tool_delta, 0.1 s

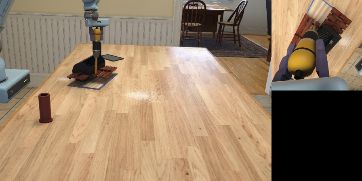R -188 267 1436, 10 97 -23, -87 -3 -49, 36. Base. Camera 488, 1 34 94, 100 -3 0

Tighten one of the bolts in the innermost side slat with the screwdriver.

R497503506502501500464
